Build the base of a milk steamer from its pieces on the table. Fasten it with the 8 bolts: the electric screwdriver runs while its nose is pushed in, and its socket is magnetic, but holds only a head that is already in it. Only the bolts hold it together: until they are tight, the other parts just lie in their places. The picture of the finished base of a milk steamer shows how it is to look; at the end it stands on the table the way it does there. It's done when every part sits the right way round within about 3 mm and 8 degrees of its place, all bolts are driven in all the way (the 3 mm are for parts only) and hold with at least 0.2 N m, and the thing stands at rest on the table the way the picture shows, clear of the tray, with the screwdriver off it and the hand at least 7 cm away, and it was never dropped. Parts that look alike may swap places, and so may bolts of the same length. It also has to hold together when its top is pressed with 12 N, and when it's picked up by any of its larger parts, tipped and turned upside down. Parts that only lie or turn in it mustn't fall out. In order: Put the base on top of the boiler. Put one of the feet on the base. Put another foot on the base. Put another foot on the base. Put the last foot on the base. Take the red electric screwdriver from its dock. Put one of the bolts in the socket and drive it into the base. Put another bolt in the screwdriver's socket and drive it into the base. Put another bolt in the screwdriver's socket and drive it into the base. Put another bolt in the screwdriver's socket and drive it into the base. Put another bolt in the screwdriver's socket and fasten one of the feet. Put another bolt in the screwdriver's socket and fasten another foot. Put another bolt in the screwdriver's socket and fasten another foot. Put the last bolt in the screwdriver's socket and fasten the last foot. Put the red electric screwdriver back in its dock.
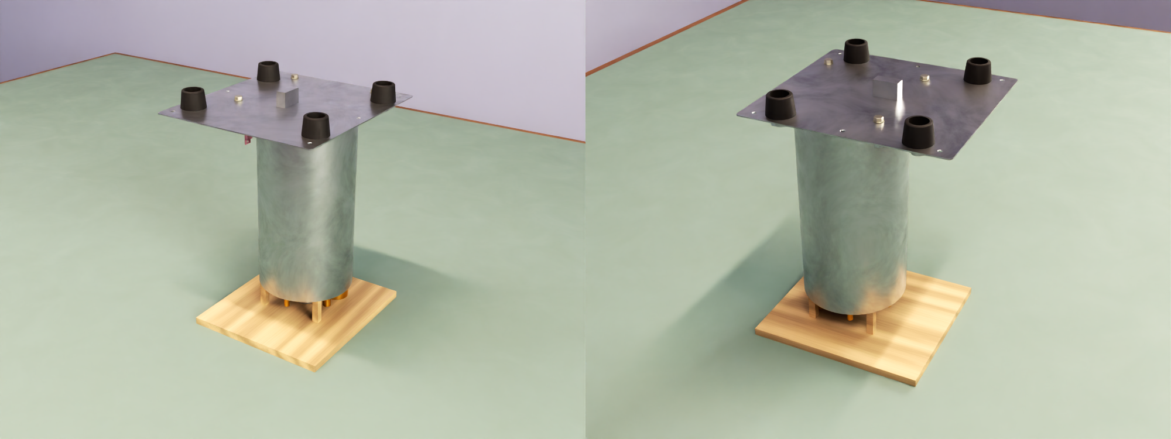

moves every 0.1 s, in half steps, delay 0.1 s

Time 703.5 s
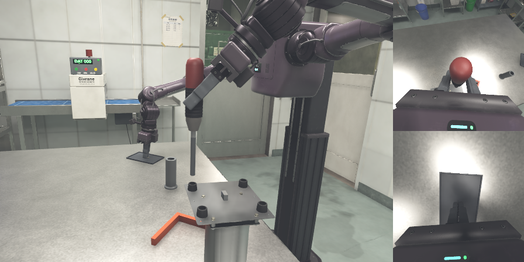C515 R447613543488599504529500596002e505526594 L500523376432573507510500600033e616477404

hold
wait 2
Re529542484
hold
hold
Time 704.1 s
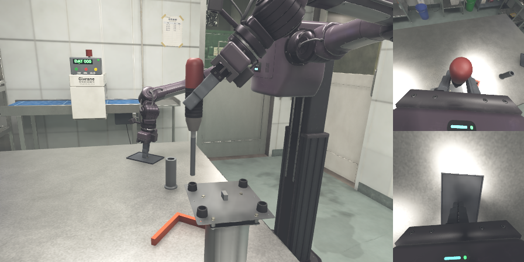C515 R447613543488599503530500596002e507529593 L500523376432573507510500600033e616477404

hold
hold
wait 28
L505496505
R501494502 L506494518500502500500
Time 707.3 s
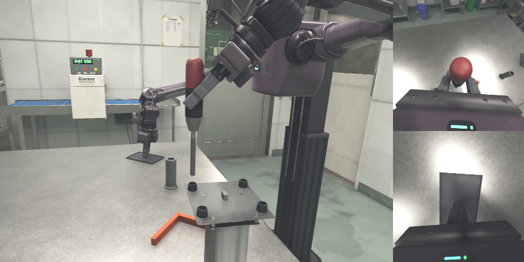C515 R447613544488599504529500596002e509531593 L500523376432573507510500600033e616477404

R501486502 L508492535500506500500
R504472501500494502500 L510488560500514502500
R509462498500486502500 L512484585500520502500e499560494
R515464491499470504500 L514484600500522500500e489572495
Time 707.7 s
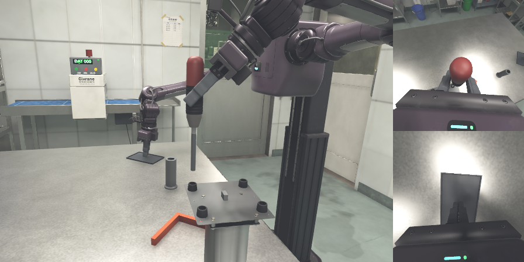C515 R447612543487599504529500596002e509531594 L501522380433573509513500599033e617481404

R519470482500456508500 L517490607500524500500e490554498
R522474479500446510500e504494526 L517506607500526500500
R525474475500442510500 L515522605500526500500e500528502
R525476473499440512500 L512534600500526500500e507510504
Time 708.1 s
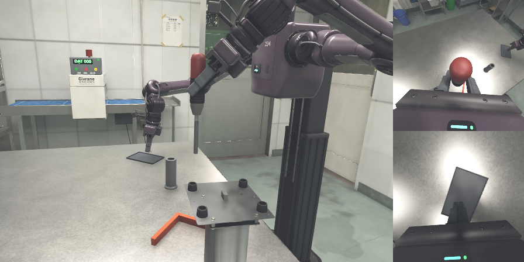C515 R451604540481598498497501600002e509531600 L502521404435573522532500595033e615496403

R527478474501440513500 L513548598500526500500
R525472473501442515500 L509546597502524500500
R527474474502442515500 L511548599502524500500
R527478474502442517500 L513546598500526500500
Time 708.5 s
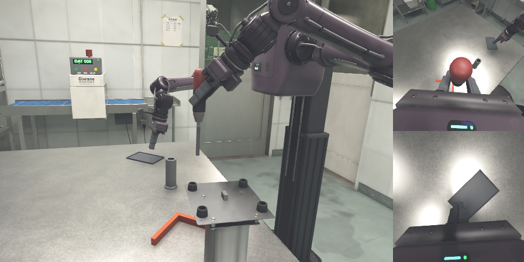C515 R456598533474596489453498588002e511529606 L504530425441573534550500587033e616502404

R528482470502442519500 L515546596500526500500
R528488470503442519500 L514546594500524500500
R528494470505442520500 L514548594500524500500
R530498468505442522500 L512548592500526502500
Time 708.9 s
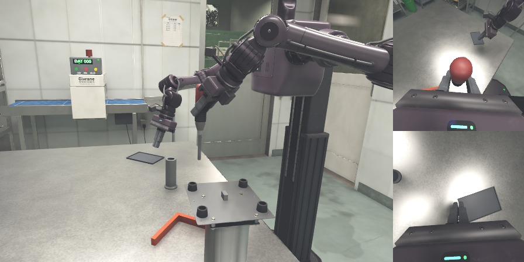C515 R462595526468592478421487559002e512528612 L506541446448573544565500576033e614503404

R531498466504444524500 L510546591500526502500
R533496467506444526500 L510540585500522500500
R532496469506446526500 L511530573500518500500
R533496467505446528500e497488512 L510518552500512500500
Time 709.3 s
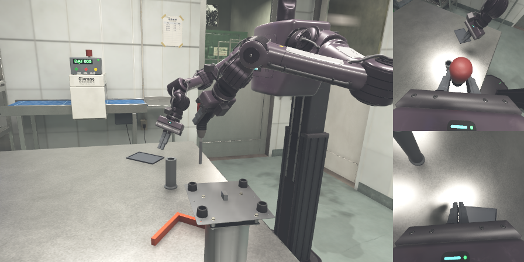C515 R468594519464588468407469520002e513527615 L507552466457573553578500563033e607513406

R533496467507446531500 L505508528500506500500
R533494467506448532500 L503502511
R535494467506450532500 L503498503
R535494467508450535500
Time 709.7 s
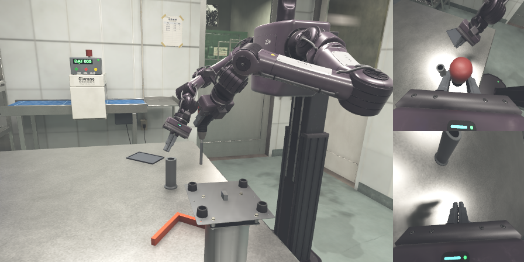C515 R475594511460581457416449481002e513525618 L508555473460573556582500558033e603518408

R533496465509450537500
R533498465509452537500
R535496465509454537500
R537494466508456541500e486492482
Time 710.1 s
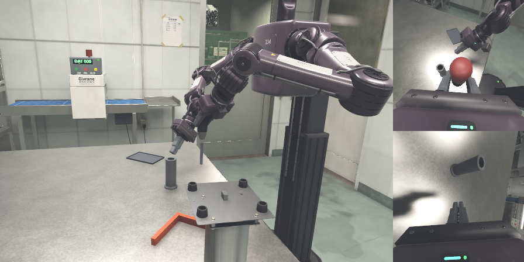C515 R482593503457573447446432450002e512524617 L508555473460573556582500558033e603518408

R538496464510456544500
R538496464512458544500
R538496464512460544500
R538496464511462546500
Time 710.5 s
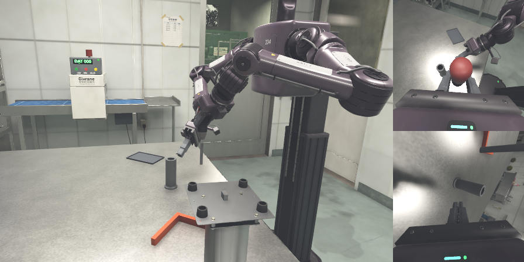C515 R490593495455564438489426433002e509522613 L508555473460573556582500558033e603518408

R538496464513464548500
R535502465514466551500
R533510467514468551500
R533516467514470551500
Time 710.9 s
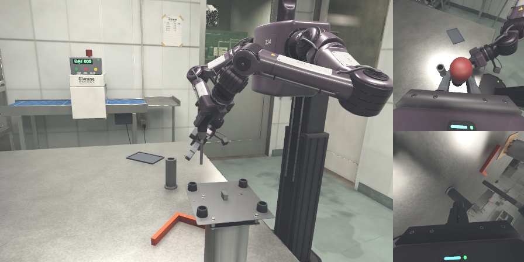C515 R498593487452553430533438429002e506523602 L508555473460573556582500558033e603518408

R535520467516472553500e512536443
R535522467518476554500e531558458
R536524472518478554500e542564465
R530518470517480549500e537554466
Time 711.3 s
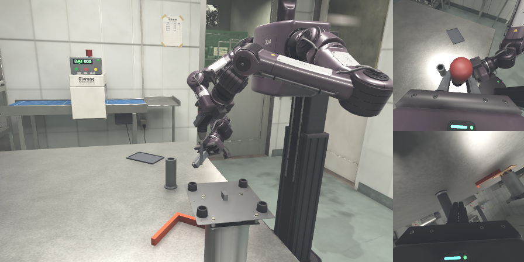C515 R505597479448543426567467434002e508530590 L508555473460573556582500558033e603518408

R522510470516484543500e531538466
R513500474511490530500e520524476
R504490483506496516500
R500488492e502502499
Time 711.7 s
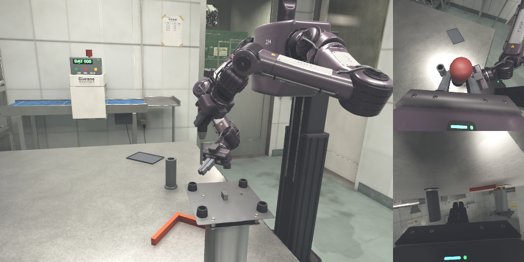C515 R510600472445534424581497441002e515539583 L508555473460573556582500558033e603518408

R499490498
hold
R501496502
hold
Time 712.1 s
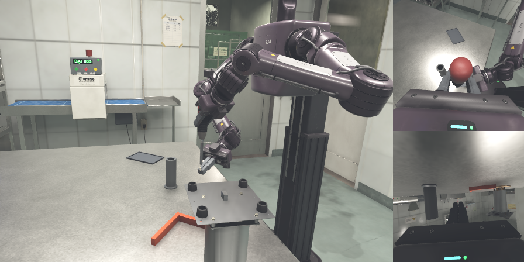C515 R509598471444534424581500441002e515540583 L508555473460573556582500558033e603518408

hold
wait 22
R501496502
R503494503
R503492503
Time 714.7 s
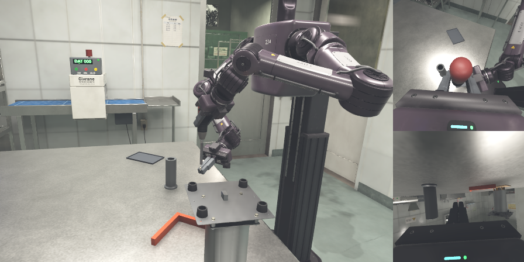C515 R509598471444534424581500441002e515540583 L508555473460573556582500558033e603518408

R503490503
R503490503
R501490502498500501500
R501492502
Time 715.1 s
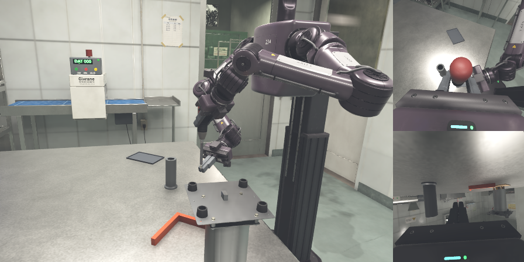C515 R510596471444534424581500441002e515539583 L508555473460573556582500558033e603518408

R501494502
hold
R501496502
R501494502
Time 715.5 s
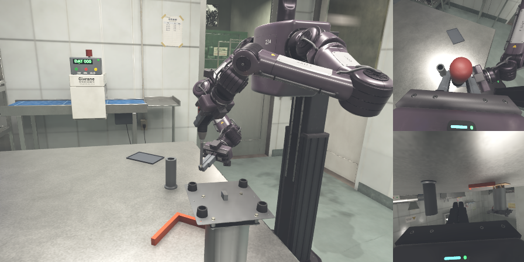C515 R510595471444533424581500441002e514539583 L508555473460573556582500558033e603518408

hold
hold
hold
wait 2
Re531532532
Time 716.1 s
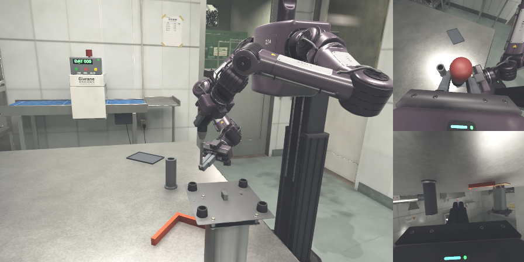C515 R510595471444533424581500441002e514539583 L508555473460573556582500558033e603518408

hold
hold
hold
hold
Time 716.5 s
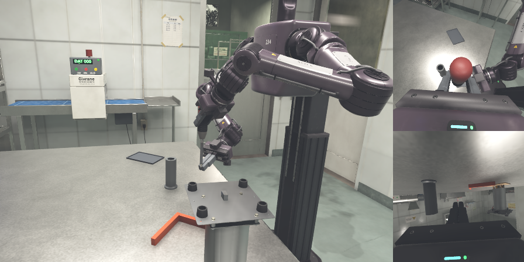C515 R510595471444533424581500441002e518543588 L509555473460573556582500558033e603518408

hold
hold
hold
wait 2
R502500500
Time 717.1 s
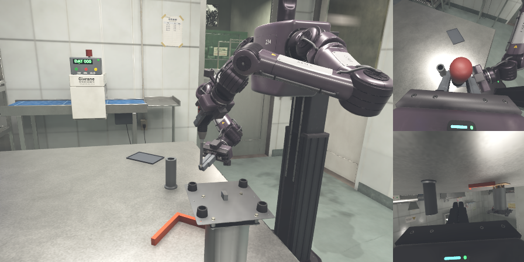C515 R510595471444533424581500441002e518543587 L508555473460573556582500558033e603518408

hold
R501500502
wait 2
R501498502
R501496502
hold
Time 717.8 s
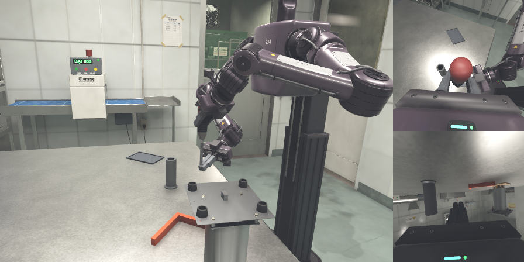C515 R510595471444533424581500441002e518543587 L508555473460573555582500558033e603518408

R500494502
hold
hold
hold
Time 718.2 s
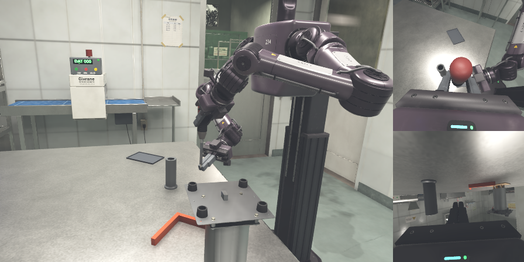C515 R510595471444533424581500441002e518543587 L508555473460573556582501558033e603518408

hold
hold
Re524522520
hold
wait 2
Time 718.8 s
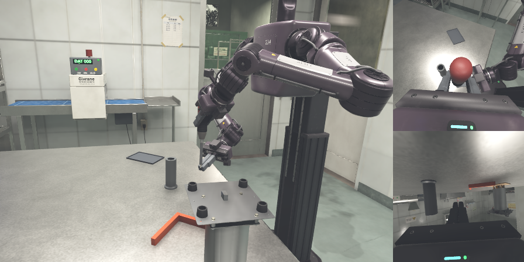C515 R510595471444533424581500441002e521546590 L508555473460573556582501558033e603518408

hold
hold
hold
hold
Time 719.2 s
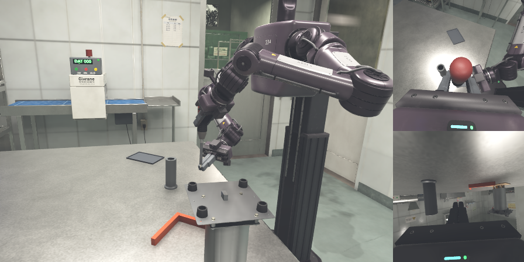C515 R510595471444533424581500441002e521546590 L508555473460573556582501558033e603518408

R501496502500498502500
R502496500500494502500
R502498500498490501500
R502498500498486501500
R503496503500482500500
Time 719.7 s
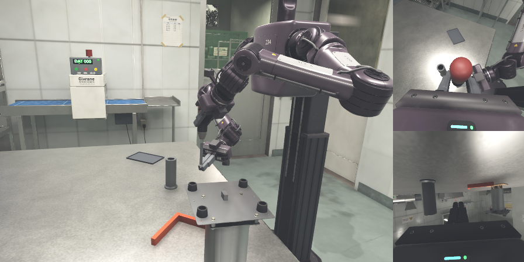C515 R510595471447533422583501444002e520545591 L508555473460573555582501558033e603518408

R501496504500478500500
R500496502498476500500
R500496502498474500500
R500496500500474500500
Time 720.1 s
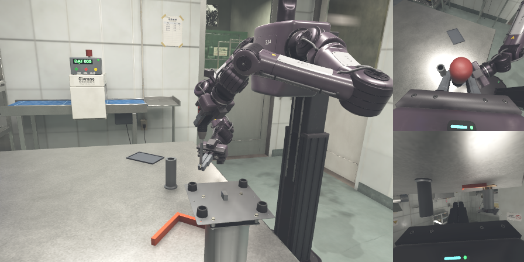C515 R510595471460533414591500458002e516539596 L508555473460573556582501558033e604518408

R502496500500472502500
R501496502500472502500
R501498502500472500500
R501496502500478500500
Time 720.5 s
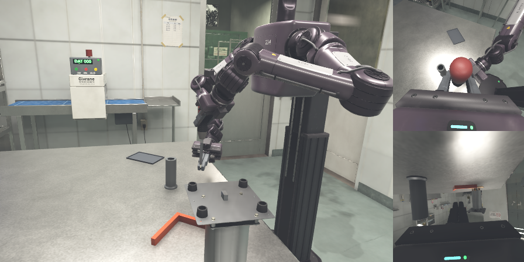C515 R510595471477533408597501476002e511533598 L508555473460573555582501558033e604518408

R501498502500494500500
R501498502498506500500
R501498502
hold
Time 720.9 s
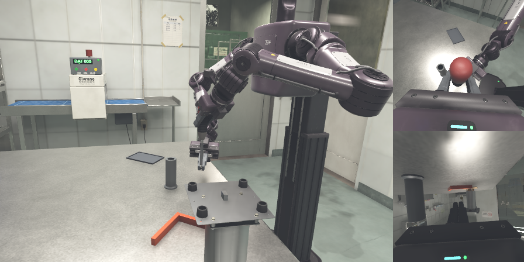C515 R510595471486533406599500486002e509531599 L508555473460573555582500558033e603518408

hold
hold
Re525526516
hold
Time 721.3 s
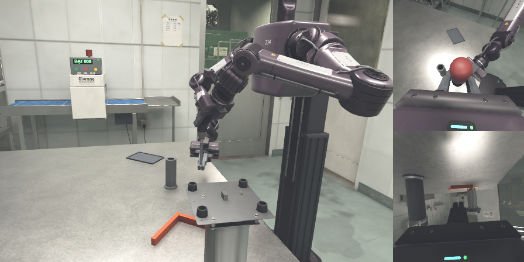C515 R510595471486532406599500485002e510531599 L508555473460573555582501558033e603518408

hold
hold
hold
hold
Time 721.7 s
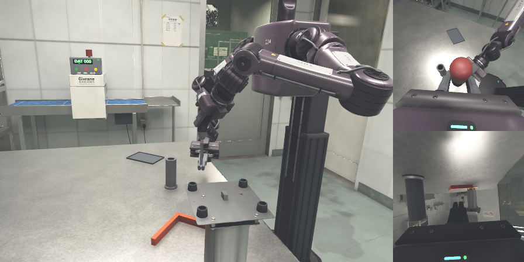C515 R510595471486532406599500485002e513534601 L508555473460573555582501558033e603518408

hold
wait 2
R501498502500496500500
R501498502500490500500
R500498500500482500500
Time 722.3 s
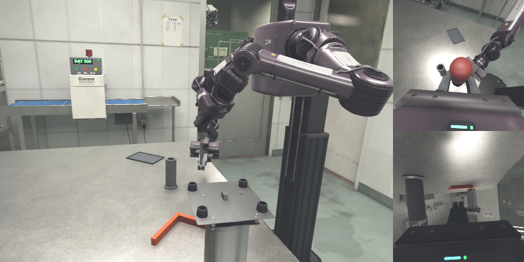C515 R510595471487532406599500486002e512534601 L508555473460573555582501558033e603518408

R502498500500474500500
R502498500500470500500
R502498500500470500500 L503498503502500499500
R501498502500472500500
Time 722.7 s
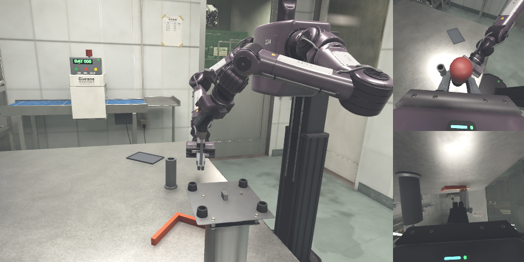C515 R510595471503533405600500504001e509530600 L508555473460573555581501558033e604518408

R501498502500472500500
hold
R501498502500500500500 L501496502
hold
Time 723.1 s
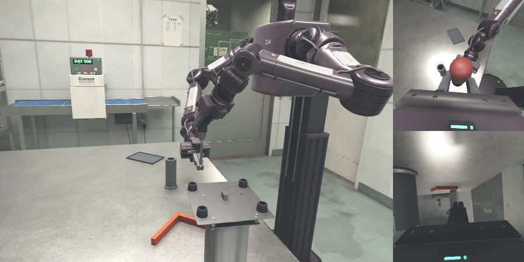C515 R510595471521533408598500522001e506526596 L508555473460573555581500558033e604518408

hold
hold
R500498500
Re509514504
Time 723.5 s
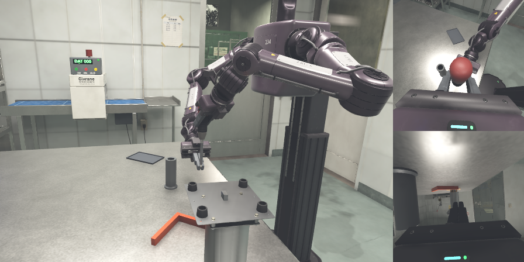C515 R510595471519533407598500520002e506526597 L508555473460573556581500558033e603518408

hold
hold
R501498502
hold
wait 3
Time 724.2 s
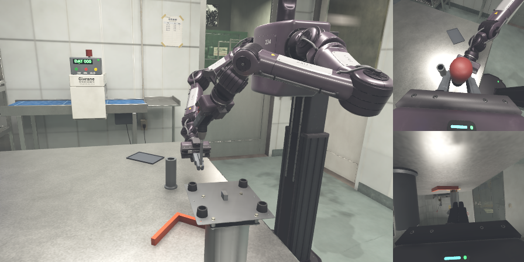C515 R510595471519533407598500520002e507528598 L508555473460573556581500558033e603518408

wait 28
R501498502500500500514
R501498502500500500508
hold
hold
hold
hold
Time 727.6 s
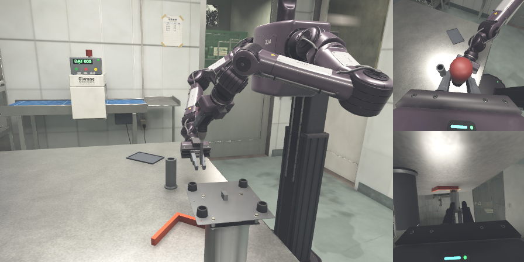C515 R510595471519533407598500520010e507528598 L508555473461573556581500558033e603518408

hold
R503502505
R501506511
R496512524 L503494503
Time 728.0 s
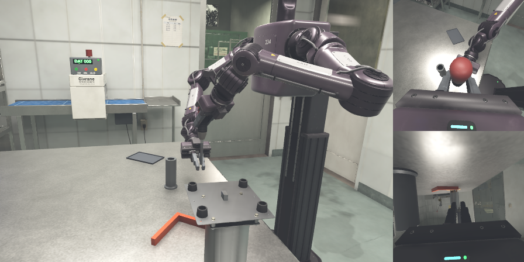C515 R510595471519533407598500520009e507528598 L508555473461573556581500558033e603518408

R493520535500500500540 L502490500
R491520545500500500540 L501474496500496502500
R489516551500500500540 L502450492500492502500
R494510548500500500540 L503426488500488500500
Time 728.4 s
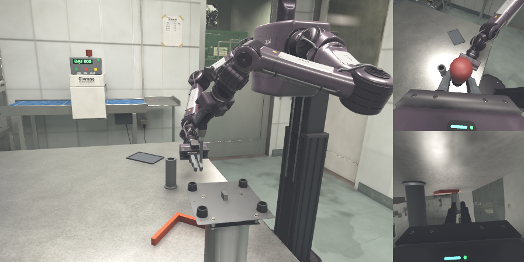C515 R508599479519533407598500520009e509528602 L508552472459573555580500560033e604517407

R497506536500500500540 L503406486500484500500e492454484
R497500522500500502538 L504398484500482500500e497440481
L505400481500482500500e499440485
L508418467500482500500
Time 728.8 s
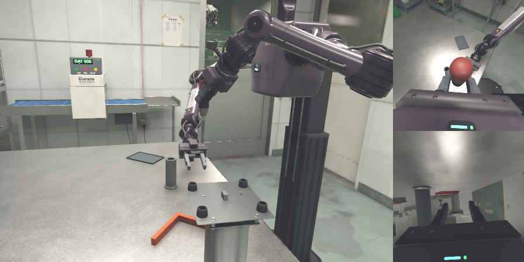C515 R506600485519533408598501520049e509527607 L509531468453573550572500569033e604507404

L513442448500482502500
L515468440501486502500e580406503
L514488442500488500500e589374516
L516498442500490500500
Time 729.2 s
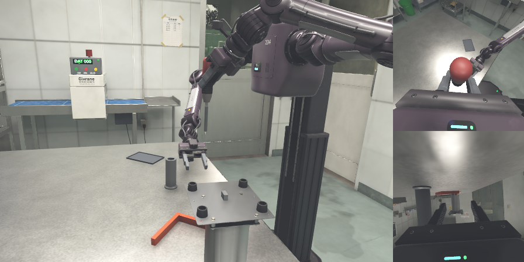C515 R507600485519533408598501520060e509527607 L511521457447573544564500577033e615491403

L516496436500490502500
R501498502 L518498418500486502500
L522500402500482500500
L525496397498482500500
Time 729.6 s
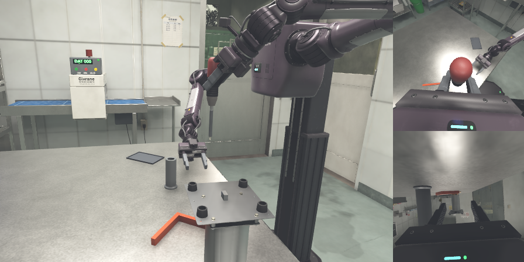C515 R506600485519533407598501520060e509527607 L514522441443572539556500583033e630470410

L527494400498482500500
L525494399500482500500
L525496399500482500500
L523496399498482500500
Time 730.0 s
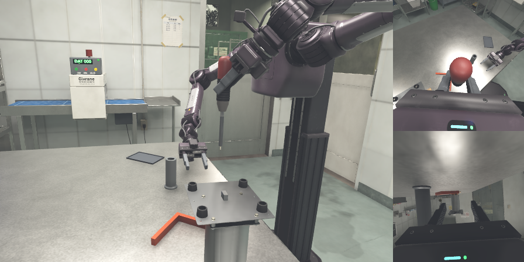C515 R507600485519533408598501520060e509527607 L519521417438573530544500590033e637464416

L521498400498482500500
L522498400500482500500e494490499
L524498401500482502500
L524496401500480502500
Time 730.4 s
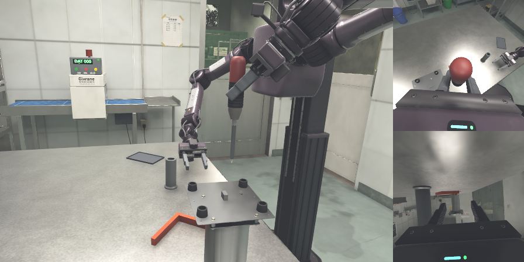C515 R507600485519533408598501520060e509527607 L524521394435573522531500595033e638462418

L524496403500482500500
L524494403498482500500
L523496405498482500500
L522498413500484500500
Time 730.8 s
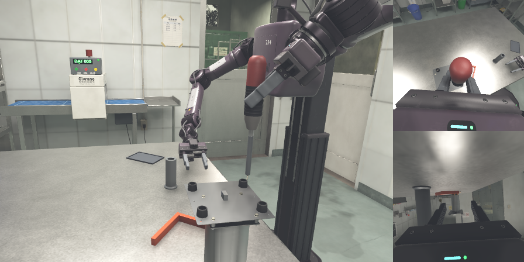C515 R507600485519533408598501520060e509527607 L529521372433573512518500598033e636462416

L517502430500486500500
L511506455
L507506481498496500500
L503502497
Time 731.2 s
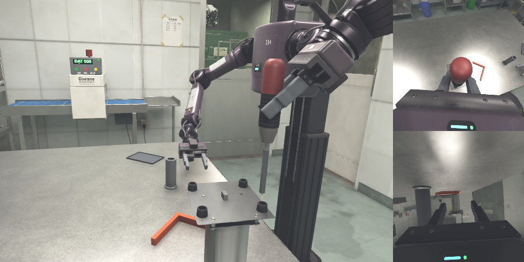C515 R507600485519533408598501520060e509527607 L532523358432573507510500599033e632463413

L501498502
L503498505500500502500
hold
hold
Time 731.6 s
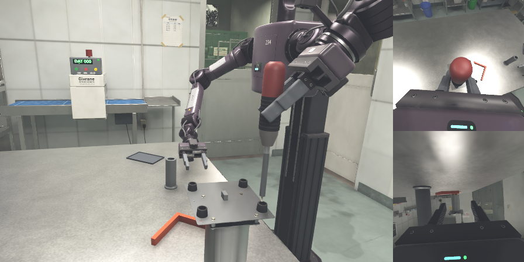C515 R507600485519533408598501520060e509527607 L532524358432573506509500600033e632464413

L503496503
hold
hold
hold
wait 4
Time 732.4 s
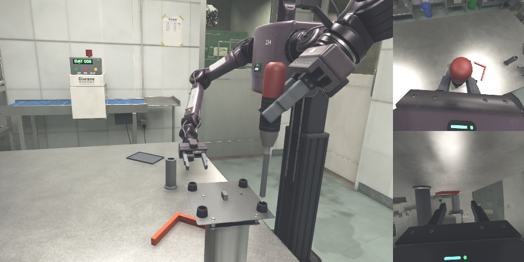C515 R507600485519533408598501520060e509527607 L532524357432573506509500600033e632464413

hold
hold
hold
hold
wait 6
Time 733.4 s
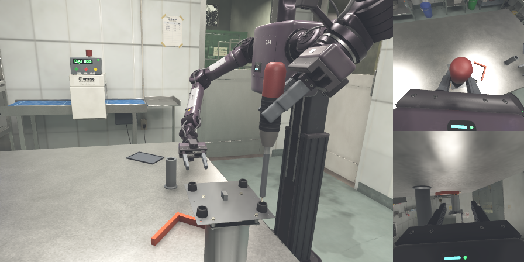C515 R507600485519533408598501520060e509527607 L532524357432573506509500600033e632464413

hold
hold
hold
hold
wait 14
